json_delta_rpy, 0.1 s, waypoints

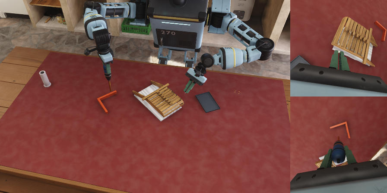R 566 -313 294, 0 0 -100, -77 -64 0, 36. L 477 122 122, 46 -43 -78, -48 -86 19, 6. Base. Camera 1561 153 1241, -65 -17 -74, -22 97 -3

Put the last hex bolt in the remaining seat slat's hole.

{"right": {"position": {"x": -0.1, "y": 0.8, "z": 1.4}, "rotation": {"roll": 0.1, "pitch": 0.0, "yaw": 0.0}, "grip": 0.24}, "left": {"position": {"x": 4.9, "y": -11.1, "z": 3.8}, "rotation": {"roll": 4.1, "pitch": -3.5, "yaw": -4.9}, "grip": 0.00}, "base": {"forward": -0.2, "left": 0.3, "turn_left": 0.0}}
